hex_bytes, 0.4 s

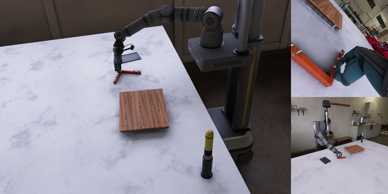R -223 1018 1641, -2 99 -10, -24 -10 -97, 0, tips 15 33 90, 16 43 92, 6 38 53. Base. Camera 1802, -4 59 80, 100 6 0

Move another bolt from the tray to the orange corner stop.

803800811800800800FE5800800800800800800800800800800800800
